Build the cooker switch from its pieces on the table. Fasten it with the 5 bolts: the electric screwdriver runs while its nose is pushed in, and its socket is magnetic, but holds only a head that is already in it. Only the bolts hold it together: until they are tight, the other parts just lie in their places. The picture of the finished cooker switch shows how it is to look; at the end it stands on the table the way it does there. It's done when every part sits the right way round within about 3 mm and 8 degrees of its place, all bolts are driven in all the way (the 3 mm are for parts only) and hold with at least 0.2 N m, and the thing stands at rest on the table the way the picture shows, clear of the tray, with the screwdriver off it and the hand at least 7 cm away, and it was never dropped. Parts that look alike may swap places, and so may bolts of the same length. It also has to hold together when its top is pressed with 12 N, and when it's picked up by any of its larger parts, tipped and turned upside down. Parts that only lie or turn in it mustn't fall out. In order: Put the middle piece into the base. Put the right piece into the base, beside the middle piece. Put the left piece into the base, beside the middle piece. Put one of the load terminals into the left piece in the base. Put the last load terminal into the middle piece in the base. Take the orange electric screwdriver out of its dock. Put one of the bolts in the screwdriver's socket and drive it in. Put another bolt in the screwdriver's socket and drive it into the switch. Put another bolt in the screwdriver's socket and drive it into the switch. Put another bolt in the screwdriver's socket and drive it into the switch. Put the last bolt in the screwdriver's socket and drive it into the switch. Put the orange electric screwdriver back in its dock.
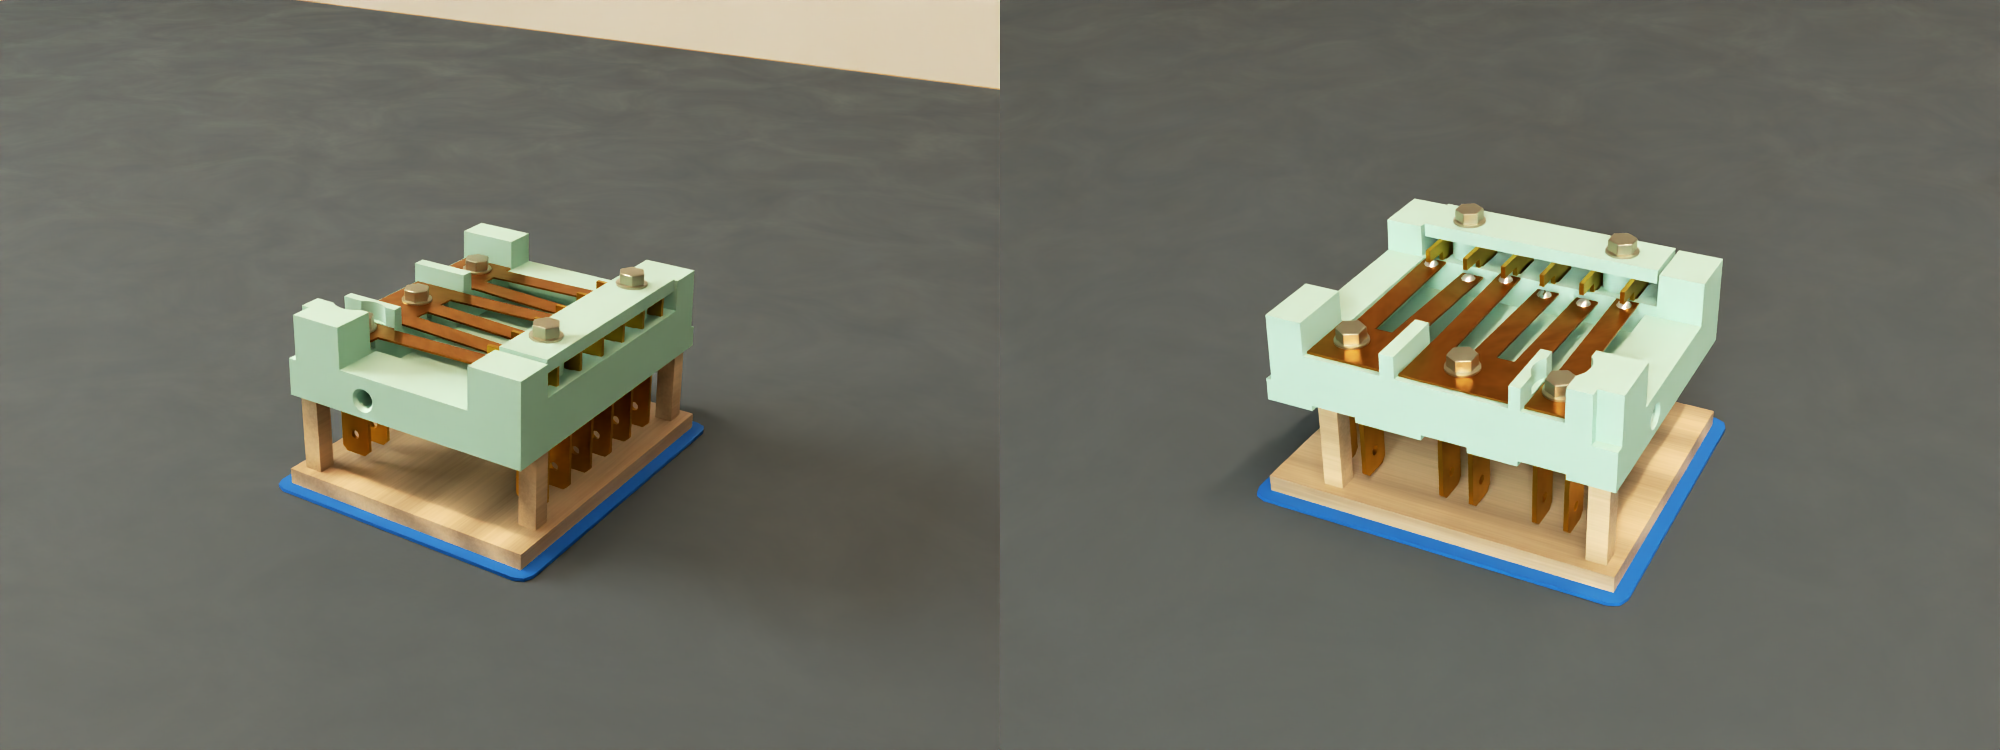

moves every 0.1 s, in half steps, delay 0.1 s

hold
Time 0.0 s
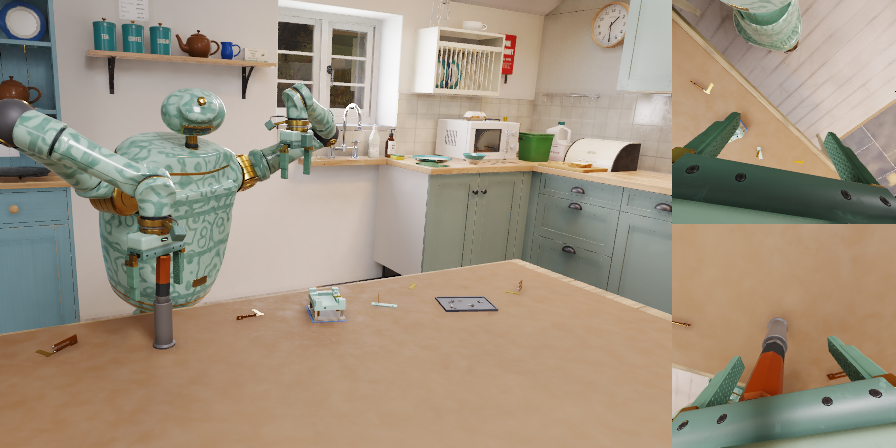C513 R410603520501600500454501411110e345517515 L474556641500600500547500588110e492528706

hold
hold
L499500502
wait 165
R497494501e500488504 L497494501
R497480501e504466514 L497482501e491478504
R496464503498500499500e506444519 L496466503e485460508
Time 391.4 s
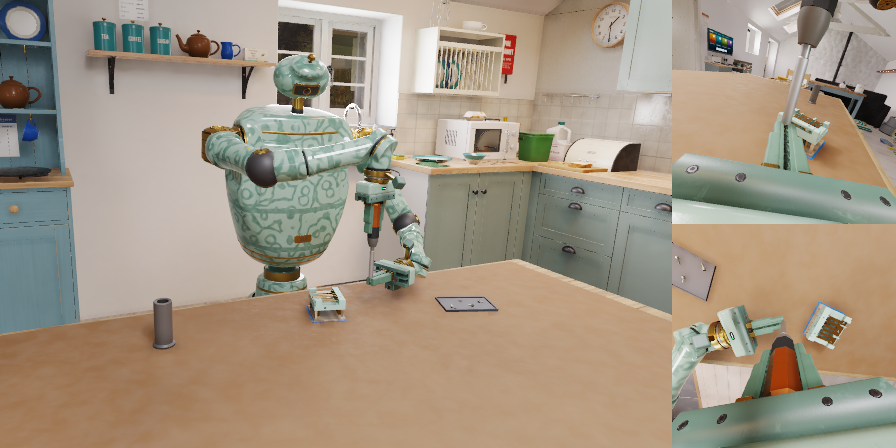C513 R528583589499600502435500424029e459542578 L527616588433500425425500567004e564602700

R497504501 L500494500499498502505
hold
R498502499
R500498500 L498496499
R499494502
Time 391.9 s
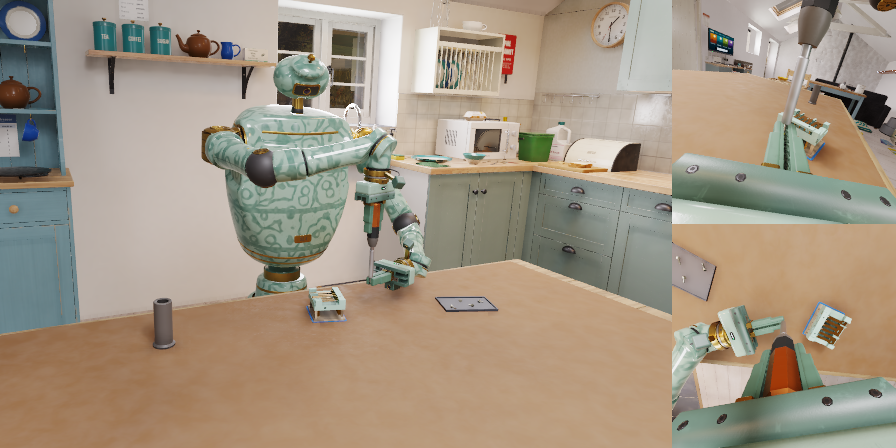C513 R528582589499600502435501424029e459542578 L527616588434500425425500566003e564602700

R499496502
Re502508501 L499498502500500500505
hold
hold
hold
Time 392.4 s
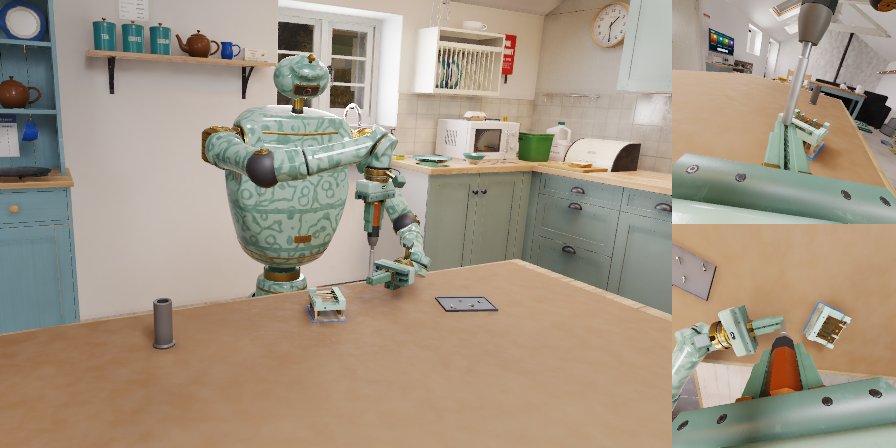C513 R528582589498600502435501424029e459542578 L527616588434500425425500566003e565602700

hold
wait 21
L500498500500500500514
L500498500500500500508
hold
hold
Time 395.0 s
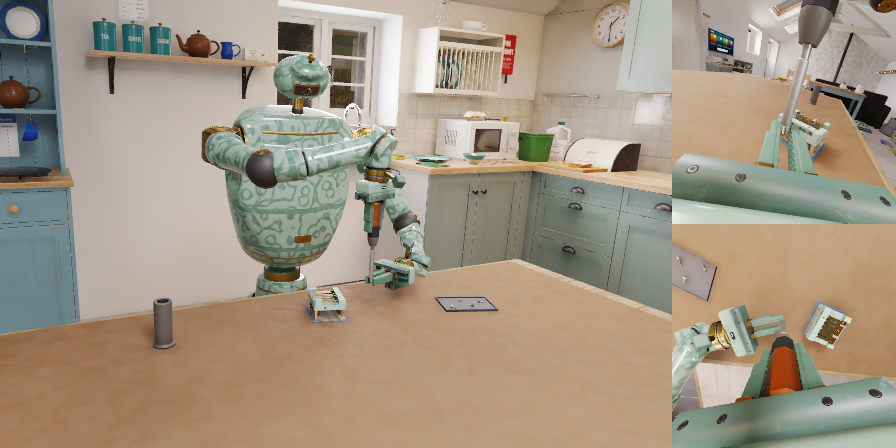C513 R528582589499600502435501424029e459543578 L527616588434500425425500566012e565602700

L499500502
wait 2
L501498503501500498500
R499494502 L502500505504500495500
R499488502 L507500509514502488500
R496484500 L511500515520502485500
R481484498 L513500516518500484500
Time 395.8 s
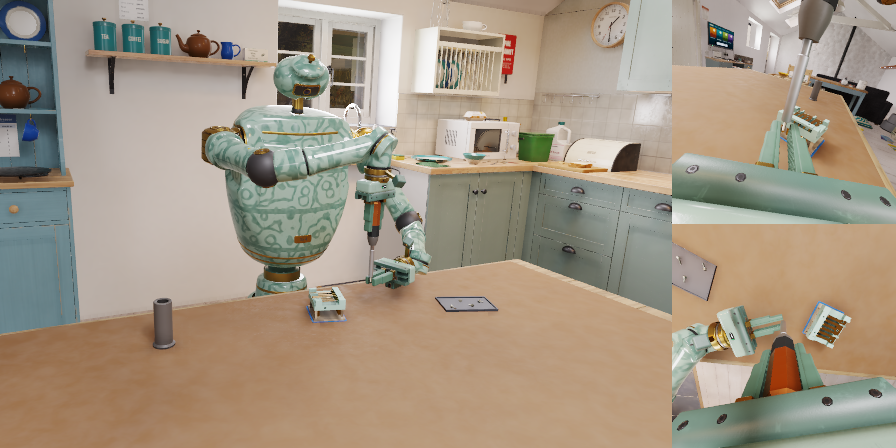C513 R528581589498600502435501424029e459541578 L528616589434509426425500567011e572597701

R462486492 L507500514514500487500
R439494489 L503498508508500492500
R424504489
R422512488e429516472
R433514489
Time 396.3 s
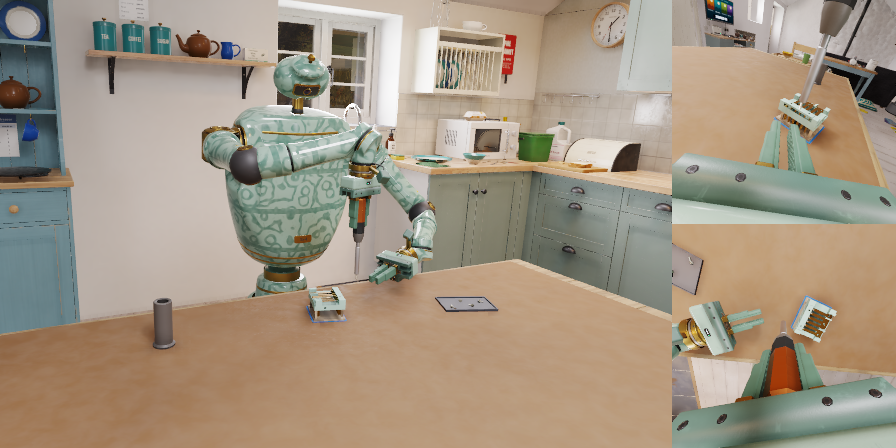C513 R514580586499600502435501424029e444542571 L530616591435520427425500566011e577592702

R456514492
R479512498
R493506501
hold
hold
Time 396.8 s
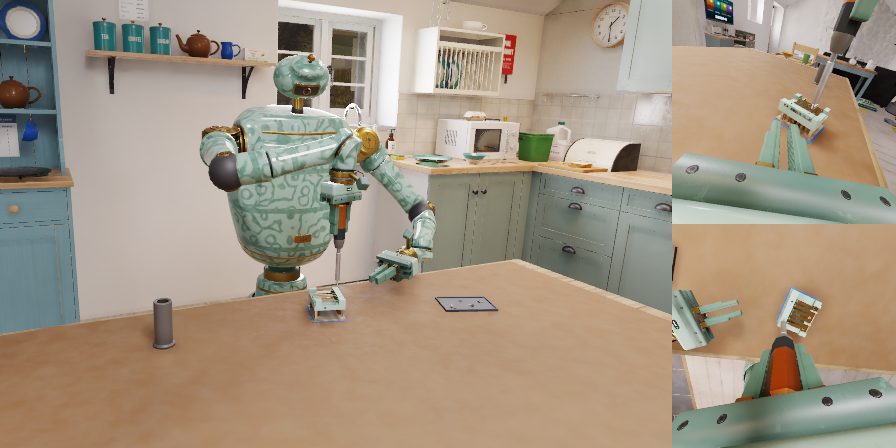C513 R506583585498600502435501424029e438544569 L530616591435520427425500566011e577592702

R500498500
hold
hold
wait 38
R499498502
R497506501
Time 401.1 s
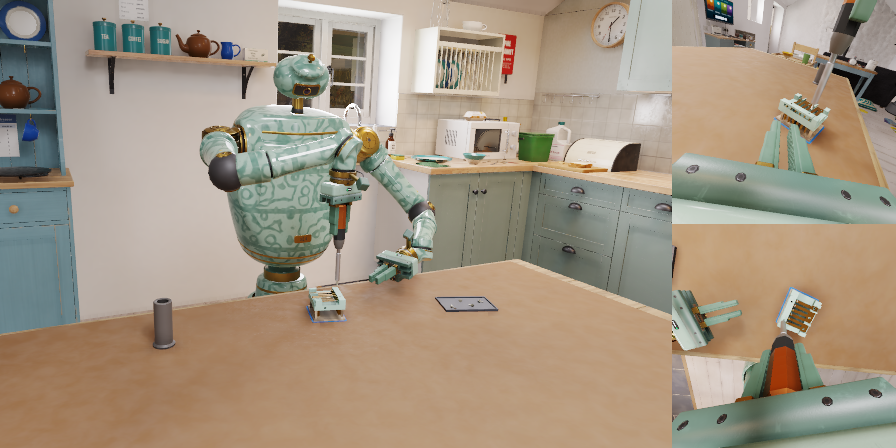C513 R506583585498600502435501424029e438544569 L530616591435520427425500567011e577592702

R496512500
R496510498
R498506499
R500502500
hold
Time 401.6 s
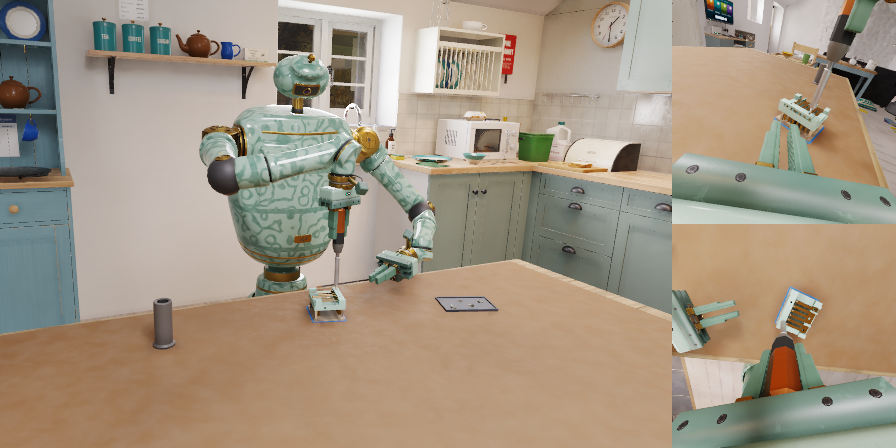C513 R505586584498600502434501424029e437546569 L530616591435520427425500567011e577592702

R502500501
hold
R499498502
R498496504
R497496501
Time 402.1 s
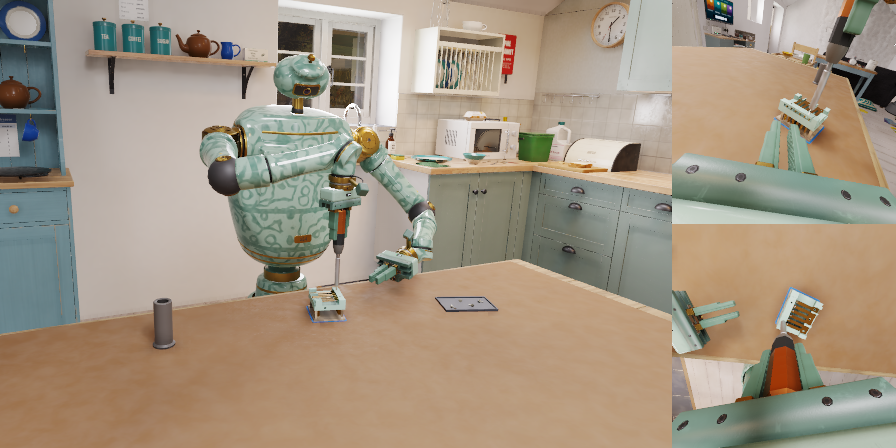C513 R505587585498600502435501424029e437546569 L530616591435520427425500567011e577592702

R496498498
R499498497
hold
R502498501
R501498503
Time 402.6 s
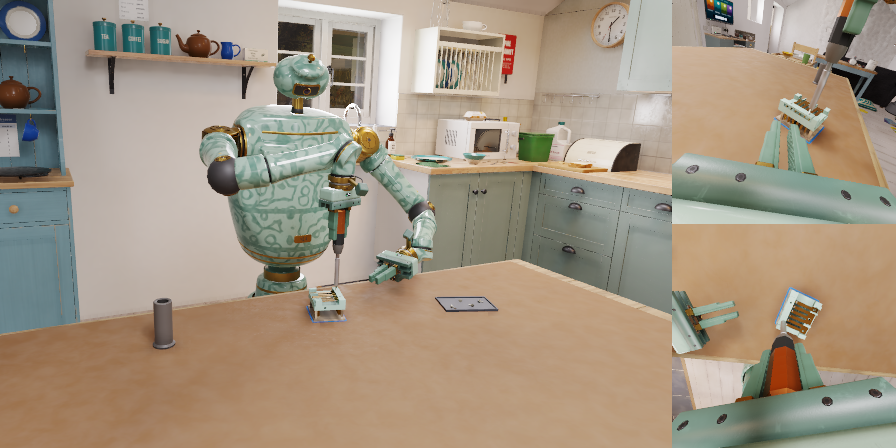C513 R505587584498600502435501424029e437546569 L530616591435520427425500567011e577592702

R498498504
hold
R497498501
R499500502
hold
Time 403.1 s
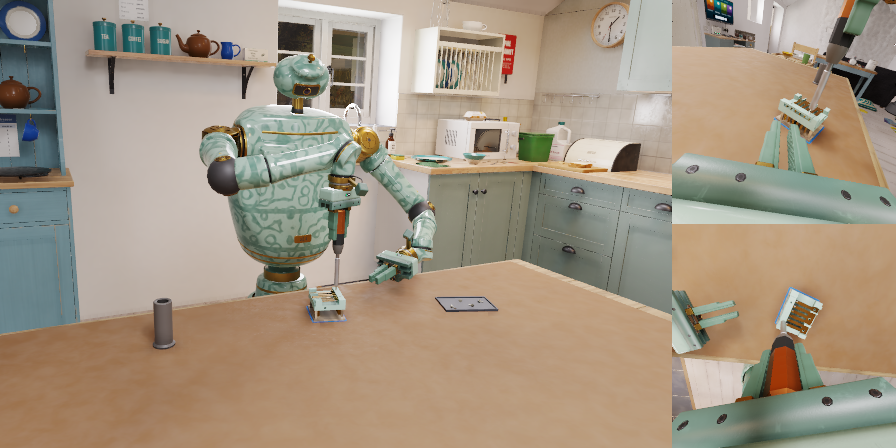C513 R505587584499600502435501424029e437547569 L530616591435520427425500567011e577592702

hold
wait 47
R500502500
R500504500
R499504502
hold
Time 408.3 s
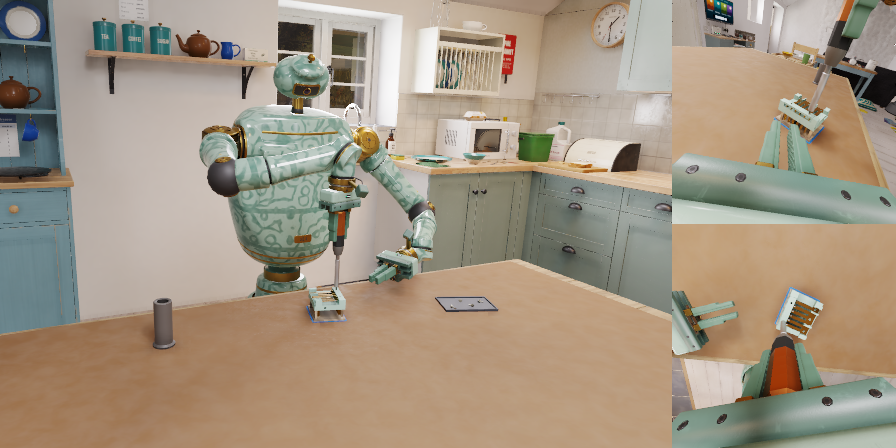C513 R505588584498600502434501424029e437548569 L530616591435520427425500567011e577592702

hold
R500498500
R499500502
hold
R497498501
hold
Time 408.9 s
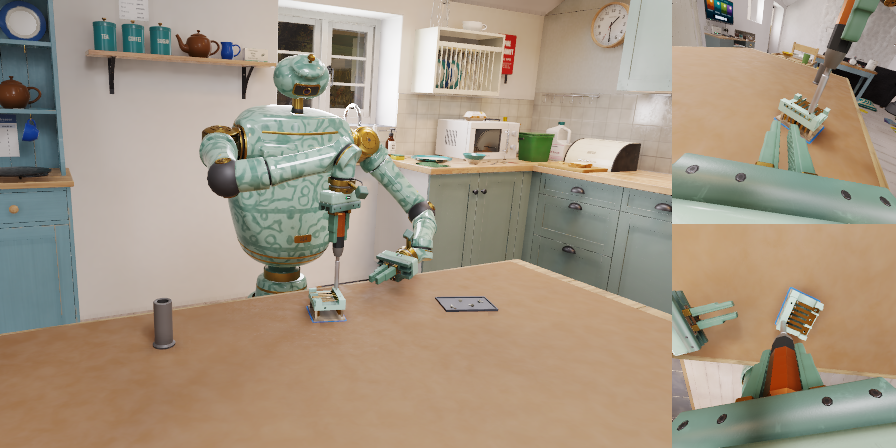C513 R505589584499600502435500424029e437548569 L530616591435520427425500567011e577592702

R498498499
hold
R501500498
R502500501
R501500503
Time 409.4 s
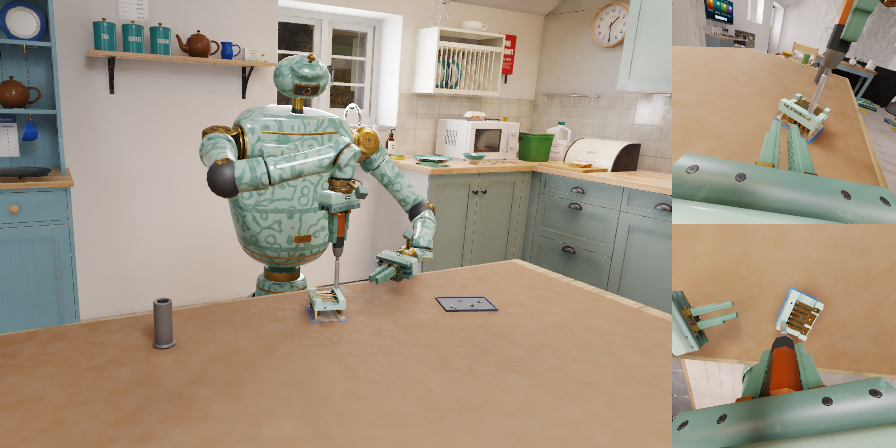C513 R505589584498600503435501424029e437548569 L530616591435520427425500567011e577592702

R500500504
R497500503
R495502502
R496504498
R499506497e503512503
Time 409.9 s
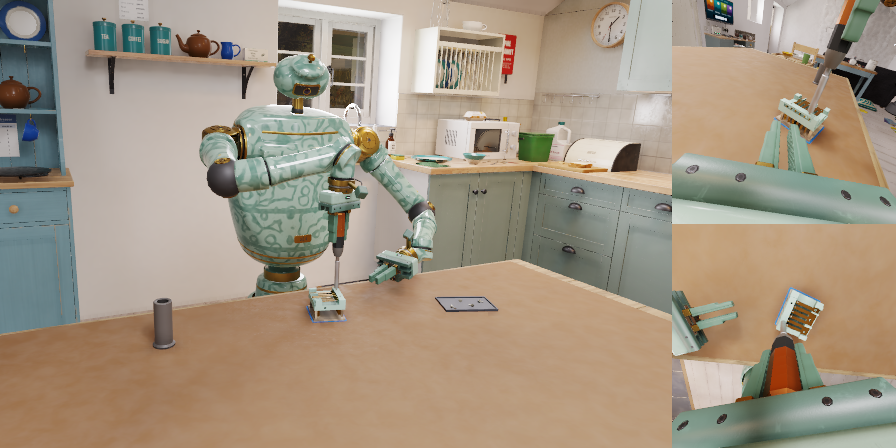C513 R505589585499600502435501424029e436548569 L530616591435520427425500567011e577592702

hold
R498506499
R498506499
R500504500
R502504501
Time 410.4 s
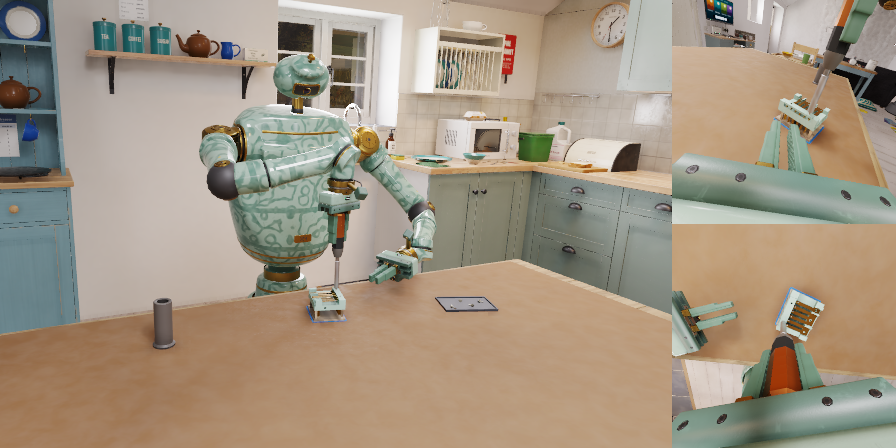C513 R505589584499600503435501424029e437549570 L530616591435520427425500567011e577592702

R501506503
hold
R499504502
R497504501
R497506501
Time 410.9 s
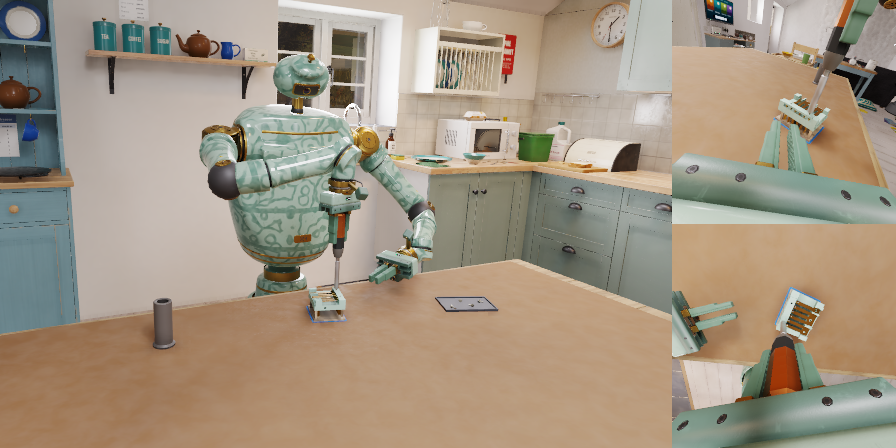C513 R505589584498600502435500424029e437549570 L530616591435520427425500567011e577592702

hold
R500506500
hold
hold
hold
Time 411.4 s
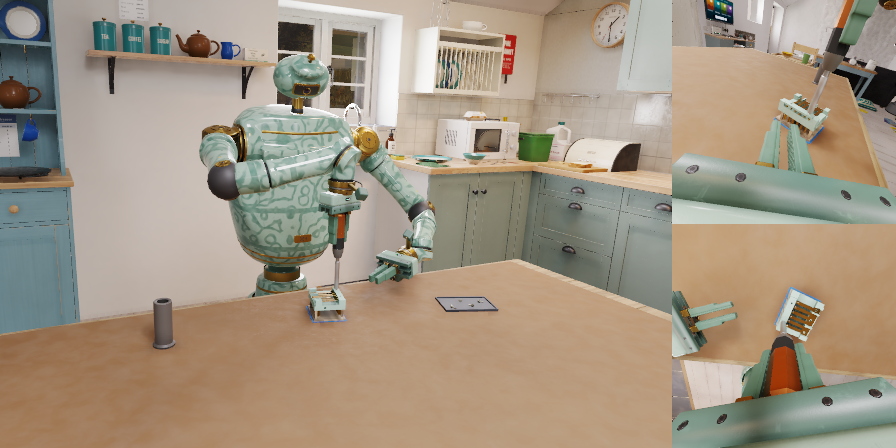C513 R505590584498600502435501424029e437550570 L530616591435520427425500567011e577592702

hold
hold
hold
R500504500
hold
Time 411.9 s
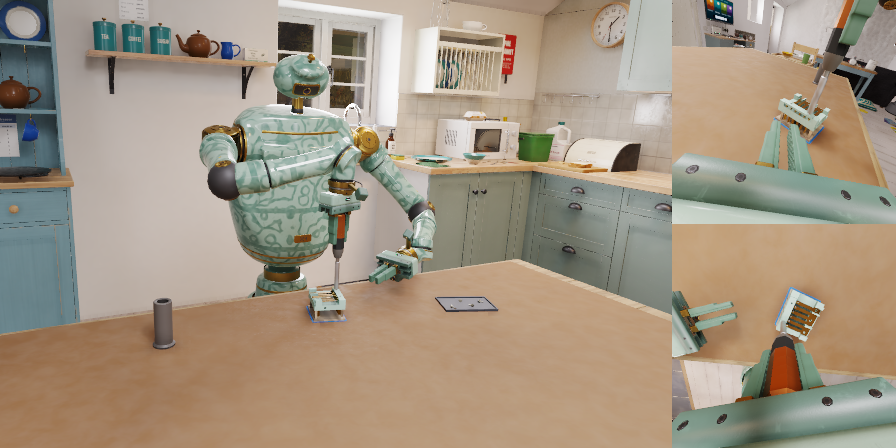C513 R505590584498600502435501424029e437550570 L530616591435520427425500567011e577592702

hold
hold
hold
L496500498
R499506502 L489500495
R499508502 L479500489
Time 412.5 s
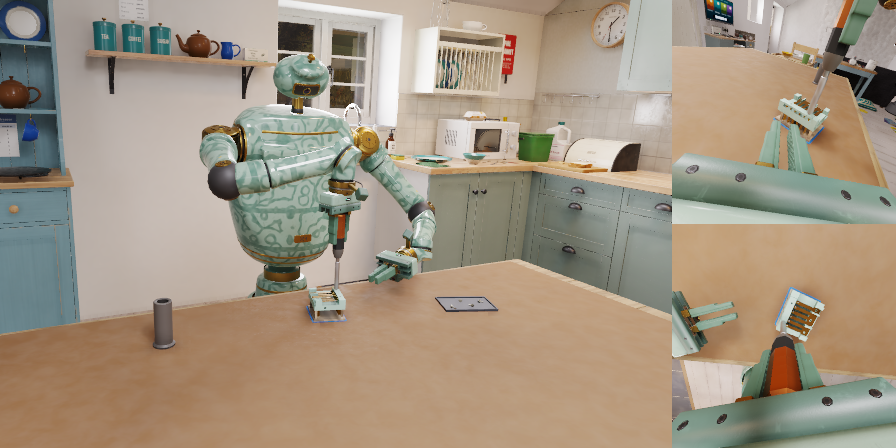C513 R505590584498600502435500424029e437550570 L528616591435520427425500567011e577592701

L470500483
L466500479
L464500478
R500506500 L465500481501500498497
L467500481
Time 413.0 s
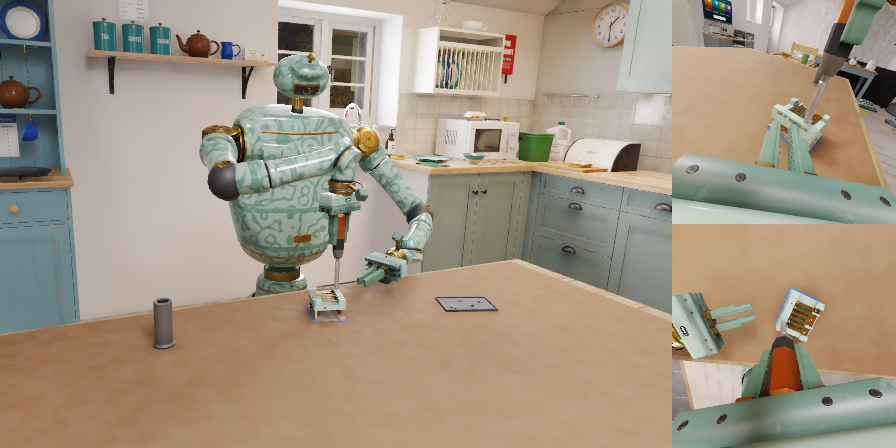C513 R505590584498600502435500424029e437550570 L520617586435521427425500567006e575593694

R497506501 L465500481500500500497
L465502481
L463502480
R500506500 L464502478
R500508500 L467504481
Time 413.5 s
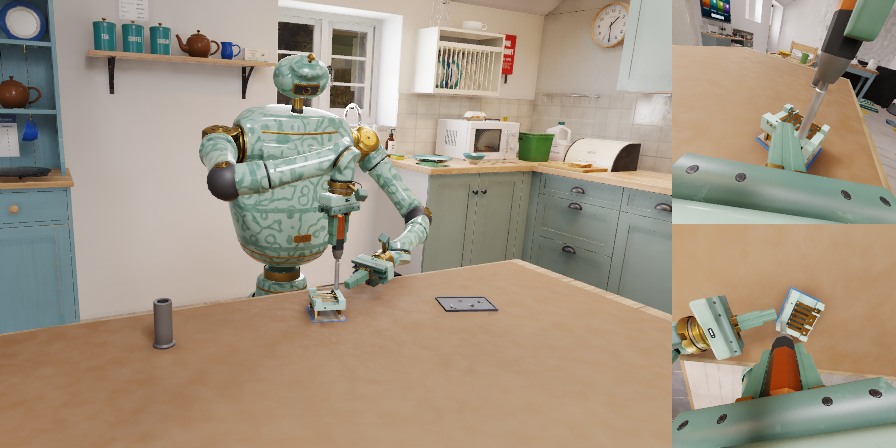C513 R505590584499600502435501424029e437550570 L509617579435520427425500567000e572594686

L475508487
L486510492
R499506502 L495510496
R499508502 L502508501
hold
